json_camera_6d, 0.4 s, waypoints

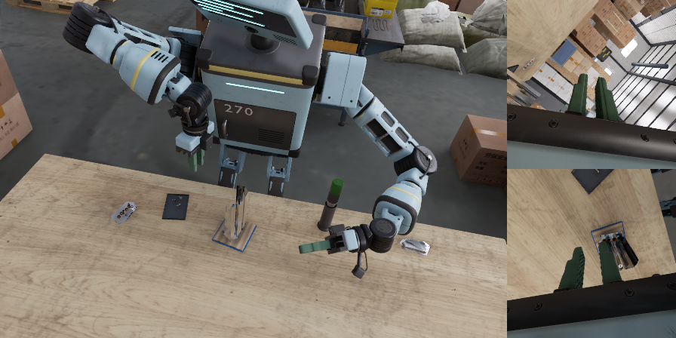R -161 -14 1069, -8 74 67, 47 -57 68, 21. L 131 204 974, -98 14 -13, 8 -29 -95, 13. Base. Camera 1007, 8 -74 -67
{"right": {"position": [-0.161, -0.014, 1.069], "rotation": [-0.879, -0.371, 0.300, 0.471, -0.567, 0.676], "gripper": 0.021}, "left": {"position": [0.131, 0.204, 0.974], "rotation": [0.173, 0.948, -0.268, 0.082, -0.285, -0.955], "gripper": 0.013}, "base": [0.000, 0.000, 0.000]}

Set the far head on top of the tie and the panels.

{"right": {"position": [-0.195, -0.027, 1.068], "rotation": [-0.596, -0.580, 0.556, 0.799, -0.357, 0.484], "gripper": 0.021}, "left": {"position": [0.131, 0.204, 0.974], "rotation": [0.173, 0.948, -0.266, 0.084, -0.283, -0.955], "gripper": 0.013}, "base": [0.000, 0.000, 0.000]}
